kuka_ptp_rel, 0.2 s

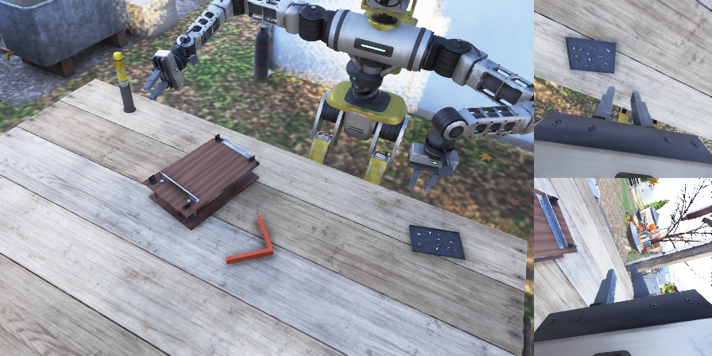R joints 77 97 -90 97 -8 3 17, 514 -529 280, 97 5 -23, 24 -17 96, 26. L joints 87 62 -87 114 -91 91 62, 401 260 182, 1 0 -100, 17 -99 0, 29. Torso joints 396. Base. Camera 1273 182 921, -66 -28 -70, -44 90 6

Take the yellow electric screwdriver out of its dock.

R: PTP_REL {A1 5.50, A2 3.08, A3 -5.80, A4 -1.24, A5 3.22, A6 -12.66, A7 21.24}
L: PTP_REL {A1 0.21, A2 -0.01, A3 0.18, A4 -0.01, A5 0.24, A6 0.30, A7 0.00}
SET_torso({t1 -2.2})
